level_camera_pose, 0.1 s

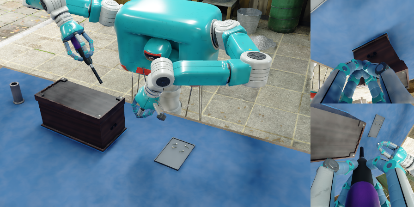R -244 521 1064, 50 78 -38, 38 -59 -71, 22, tips 0 -18 122, 18 0 122, 0 18 123, -18 0 122. L -52 668 920, -35 90 27, -29 18 -94, 0, tips 0 6 124, 6 0 124, 0 -5 123, -5 0 123. Base. Camera 837, 0 56 83, 100 0 0
R439630516550578462538441429022t500500500i500500500m500500500r500500500 L487667480465590527471518406000t500500500i500500500m500500500r500500500 B500500500

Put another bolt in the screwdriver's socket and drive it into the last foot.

R447633509557569456531432434007t500524485i466495476m501468478r534495475 L483663481461587530494530405000t500482489i476500484m500522485r523500484
